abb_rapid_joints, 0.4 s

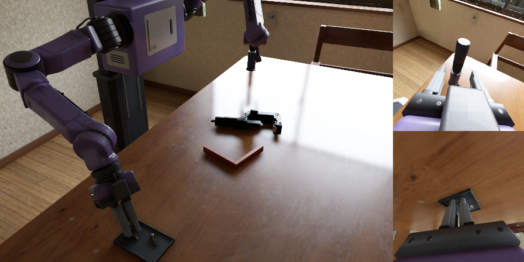R joints 115 97 52 87 -87 -52 29, 487 -657 21, 51 -18 -84, 34 94 0, 11. L joints 136 30 26 118 -19 -142 -135, 362 371 154, -35 84 -40, 92 39 0, 59. Torso joints 641. Camera 880 -1028 600, -43 73 -53, 87 50 -1
T_ROB_R: MoveAbsJ [114.9,97.3,52.2,86.6,-86.7,-52.3,28.6], vmax, fine, tool0;
T_ROB_R: g_MoveTo 10.8;
T_ROB_L: MoveAbsJ [136.4,29.7,25.8,118.2,-19.4,-142.0,-134.6], vmax, fine, tool0;
T_ROB_L: g_MoveTo 59.5;
Set_torso [640.7];

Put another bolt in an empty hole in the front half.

T_ROB_R: MoveAbsJ [116.0,98.5,54.2,88.0,-86.0,-55.7,25.8], vmax, fine, tool0;
T_ROB_R: g_MoveTo 8.4;
T_ROB_L: MoveAbsJ [136.4,29.8,25.9,118.3,-19.5,-142.0,-134.6], vmax, fine, tool0;
